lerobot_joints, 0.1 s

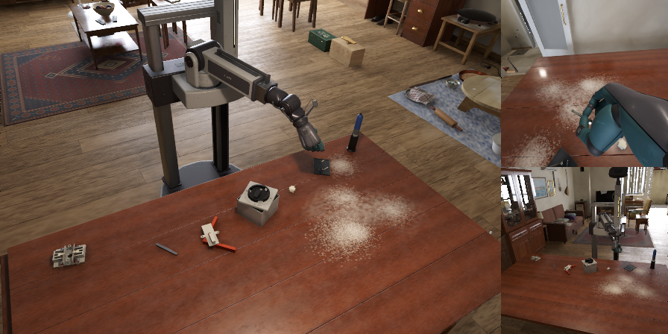R joints -19 86 30 9 -43 49, 652 269 974, 6 63 -77, 93 -31 -18, 0, tips 19 41 103, 20 54 103, 7 33 75, -8 29 68, -17 31 60. Torso joints 678. Base. Camera 1560 -610 1919, -65 38 -66, 48 88 3
{"j1.pos": -18.9, "j2.pos": 85.7, "j3.pos": 30.3, "j4.pos": 8.8, "j5.pos": -43.1, "j6.pos": 49.3, "grip.pos": 0, "thumb_x.pos": 18.7, "thumb_y.pos": 41.4, "thumb_z.pos": 103.5, "index_x.pos": 20.0, "index_y.pos": 54.0, "index_z.pos": 102.9, "middle_x.pos": 6.8, "middle_y.pos": 32.5, "middle_z.pos": 75.3, "ring_x.pos": -7.8, "ring_y.pos": 29.4, "ring_z.pos": 67.7, "little_x.pos": -17.1, "little_y.pos": 30.6, "little_z.pos": 60.5, "t1.pos": 677.9, "forward.pos": 0.0, "left.pos": 0.0, "turn_left.pos": 0.0}

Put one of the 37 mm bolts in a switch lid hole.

{"j1.pos": -18.1, "j2.pos": 86.1, "j3.pos": 28.3, "j4.pos": 9.9, "j5.pos": -42.9, "j6.pos": 50.2, "grip.pos": 0, "thumb_x.pos": 19.1, "thumb_y.pos": 44.3, "thumb_z.pos": 101.9, "index_x.pos": 20.5, "index_y.pos": 51.6, "index_z.pos": 101.3, "middle_x.pos": 6.8, "middle_y.pos": 32.6, "middle_z.pos": 74.7, "ring_x.pos": -8.2, "ring_y.pos": 29.4, "ring_z.pos": 66.2, "little_x.pos": -16.2, "little_y.pos": 30.8, "little_z.pos": 61.6, "t1.pos": 677.9, "forward.pos": 0.0, "left.pos": 0.0, "turn_left.pos": 0.0}
